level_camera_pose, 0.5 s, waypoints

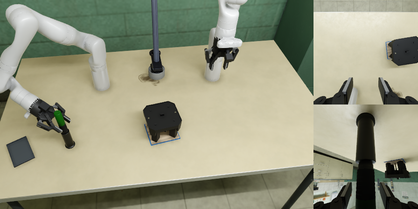R -427 962 782, 80 49 -34, 39 0 92, 55. L 255 739 917, 0 100 0, -99 0 -11, 50. Camera 1121, 0 73 68, 100 1 0
R393740446580549466539500592055 L564685479500600500401500489050

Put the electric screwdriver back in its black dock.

R392740446580549466539500592055
